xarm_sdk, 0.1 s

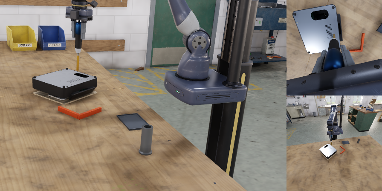R 569 -159 295, 1 0 -100, -68 74 -1, 35. Base. Camera 997 1579 664, -38 -86 -33, -92 38 8
arm.set_servo_cartesian([568.9, -159.4, 295.1, -179.6, 0.6, -137.5])
arm.set_gripper_position(267)
base.move(0.0, 0.0, 0.0)

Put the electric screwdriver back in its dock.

arm.set_servo_cartesian([558.2, -109.8, 297.4, -180.1, 0.3, -133.5])
arm.set_gripper_position(0)
base.move(0.0, -0.1, 0.0)
